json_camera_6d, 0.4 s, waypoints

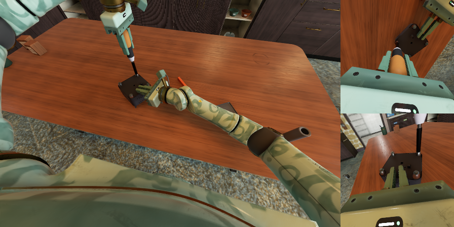R -134 -109 508, -86 -26 44, 45 -78 43, 10. L -166 -258 448, 0 49 87, -25 84 -48, 34. Base. Head 14 60. Camera 481, 0 -50 -87
{"right": {"position": [-0.134, -0.109, 0.508], "rotation": [-0.233, -0.573, -0.786, 0.453, -0.779, 0.434], "gripper": 0.010}, "left": {"position": [-0.166, -0.258, 0.448], "rotation": [0.970, 0.212, -0.122, -0.245, 0.844, -0.477], "gripper": 0.034}, "base": [0.000, 0.000, 0.000], "head": [0.245, 1.052]}

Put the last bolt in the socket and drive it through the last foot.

{"right": {"position": [-0.134, -0.107, 0.512], "rotation": [-0.241, -0.578, -0.780, 0.454, -0.777, 0.436], "gripper": 0.010}, "left": {"position": [-0.166, -0.256, 0.454], "rotation": [0.969, 0.210, -0.127, -0.246, 0.843, -0.479], "gripper": 0.000}, "base": [0.000, 0.000, 0.000], "head": [0.245, 1.052]}
